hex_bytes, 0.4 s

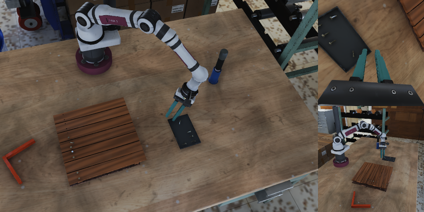R 151 1175 676, -37 89 -28, -89 -26 37, 21. Camera 1210, 7 85 52, 100 -8 0

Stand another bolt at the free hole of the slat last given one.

80F74F7639A5CEC8BCBC1
